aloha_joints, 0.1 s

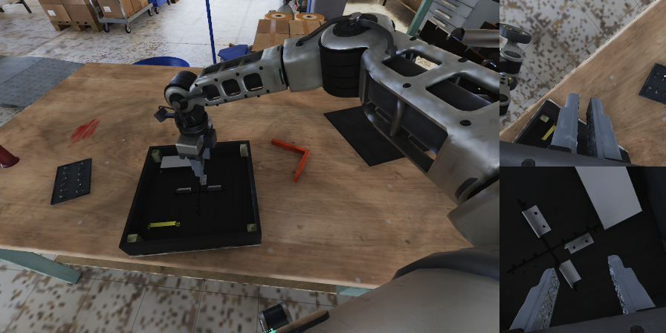R joints 90 10 -110 72 -84 70 -1, 502 -30 854, 1 1 -100, 88 -48 0, 53. L joints 120 69 -114 109 -79 91 -40, 399 331 1016, -1 1 -100, 98 19 0, 10. Torso joints 409. Base. Head -20 50. Camera 113 -26 1278, 61 -22 -77, -33 -94 0
[2.088, 1.198, -1.982, 1.911, -1.381, 1.591, -0.700, 0.09, 1.568, 0.183, -1.922, 1.248, -1.460, 1.225, -0.021, 0.48, 0.409, 0.000, 0.000, 0.000, -0.340, 0.871]

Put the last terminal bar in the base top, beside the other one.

[2.088, 1.197, -1.982, 1.911, -1.381, 1.591, -0.699, 0.09, 1.619, 0.309, -1.939, 1.417, -1.464, 1.227, 0.282, 0.48, 0.409, 0.000, 0.000, 0.000, -0.340, 0.871]
